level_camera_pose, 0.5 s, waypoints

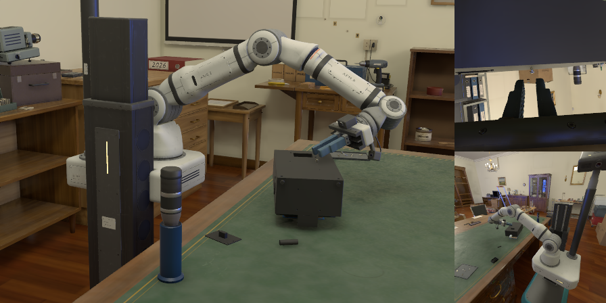R 236 313 1327, -84 38 -40, 43 0 -90, 15. Base. Camera 461, 1 24 97, 100 -3 0
R559578582416538460543500410015 B500500500

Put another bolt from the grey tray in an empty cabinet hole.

R566576607423549459550506414020
